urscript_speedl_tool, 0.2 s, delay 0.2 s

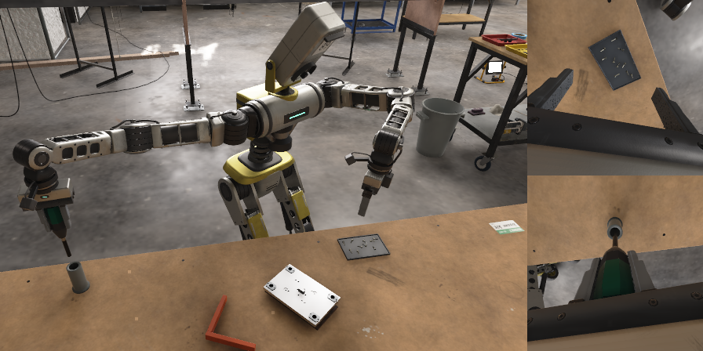R -512 682 756, 0 100 -1, -95 0 -30, 35. L 333 728 936, -6 100 3, 48 0 88, 110. Base. Camera 925, 1 57 82, 100 -2 0

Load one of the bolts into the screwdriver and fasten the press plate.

speedl(in_tool([0.000, 0.000, 0.000, 0.00, 0.00, 0.00]), a=5) # right
rq_move(197) # right
speedl(in_tool([-0.009, -0.001, 0.117, -0.04, -0.01, -0.01]), a=5) # left
rq_move(115) # left
set_base([0.000, 0.000, 0.00])
